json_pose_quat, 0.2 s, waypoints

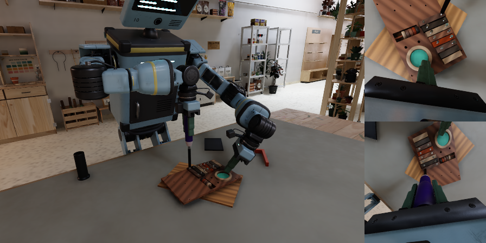R 422 -31 194, 1 1 -100, 98 -19 1, 35. L 533 72 44, -34 -41 -84, -77 64 0, 0. Base. Camera 1022 -445 472, -80 51 -31, 55 83 -3
{"right": {"position": [0.422, -0.031, 0.194], "rotation": [0.001, 0.771, 0.636, 0.006], "gripper": 0.035}, "left": {"position": [0.533, 0.072, 0.044], "rotation": [0.252, 0.405, -0.871, 0.118], "gripper": 0.000}, "base": [0.000, 0.000, 0.000]}

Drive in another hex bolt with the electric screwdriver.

{"right": {"position": [0.423, -0.031, 0.194], "gripper": 0.020}, "left": {"position": [0.532, 0.074, 0.035], "rotation": [0.249, 0.408, -0.871, 0.113]}}
